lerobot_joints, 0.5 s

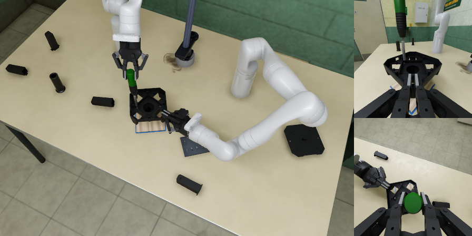R joints 10 5 -41 107 26 45 135, 418 -42 1085, 48 17 -86, 34 -94 0, 31. L joints -39 72 -46 105 -34 55 139, 422 109 900, -24 -95 -20, -97 25 0, 5. Camera 1017 433 1987, -47 -22 -85, -43 90 1
{"right_j1.pos": 9.6, "right_j2.pos": 5.4, "right_j3.pos": -41.2, "right_j4.pos": 107.3, "right_j5.pos": 26.4, "right_j6.pos": 44.5, "right_j7.pos": 135.1, "right_grip.pos": 36, "left_j1.pos": -38.5, "left_j2.pos": 71.5, "left_j3.pos": -45.8, "left_j4.pos": 104.9, "left_j5.pos": -34.0, "left_j6.pos": 54.8, "left_j7.pos": 139.4, "left_grip.pos": 6}

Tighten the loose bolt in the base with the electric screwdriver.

{"right_j1.pos": 9.8, "right_j2.pos": 5.8, "right_j3.pos": -41.1, "right_j4.pos": 107.6, "right_j5.pos": 27.1, "right_j6.pos": 44.0, "right_j7.pos": 134.4, "right_grip.pos": 0, "left_j1.pos": -38.4, "left_j2.pos": 71.6, "left_j3.pos": -45.6, "left_j4.pos": 104.9, "left_j5.pos": -33.9, "left_j6.pos": 54.5, "left_j7.pos": 139.5, "left_grip.pos": 8}
